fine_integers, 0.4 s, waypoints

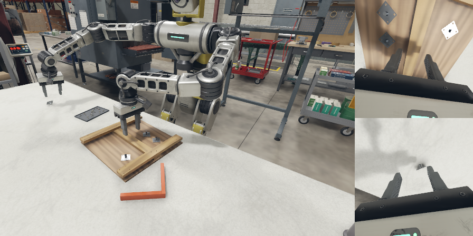R 460 -589 79, -2 -32 -95, 97 -22 5, 59. L 436 14 70, 0 0 -100, 100 -10 0, 52. Base. Camera 857 522 481, -73 -49 -48, -58 82 4
46038,-58879,7895,22596,17875,-3173,5871,43561,1418,6963,23228,21098,-24,5170,0,0,0

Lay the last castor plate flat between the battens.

47320,-62293,5873,20575,19699,-3989,5371,43541,1438,6951,23234,21117,-37,5170,-22,0,1
